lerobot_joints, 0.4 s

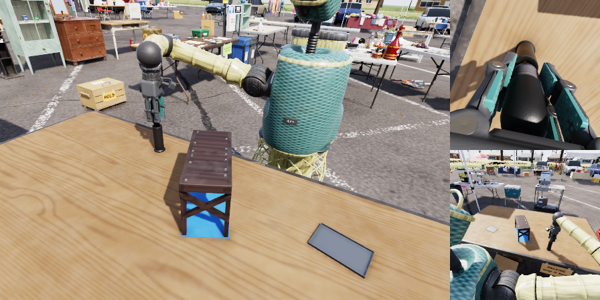R joints 156 76 37 119 -73 -94 113, 560 -463 158, 0 0 -100, 97 24 0, 33. Torso joints 434. Base. Camera 1244 162 564, -77 -36 -53, -45 89 5
{"j1.pos": 155.9, "j2.pos": 76.0, "j3.pos": 37.1, "j4.pos": 119.2, "j5.pos": -73.1, "j6.pos": -94.2, "j7.pos": 113.2, "grip.pos": 29, "t1.pos": 433.8, "forward.pos": 0.0, "left.pos": 0.0, "turn_left.pos": 0.0}

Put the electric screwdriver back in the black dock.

{"j1.pos": 155.6, "j2.pos": 76.3, "j3.pos": 36.6, "j4.pos": 119.7, "j5.pos": -73.8, "j6.pos": -93.5, "j7.pos": 113.4, "grip.pos": 21, "t1.pos": 433.9, "forward.pos": 0.0, "left.pos": 0.1, "turn_left.pos": 0.0}
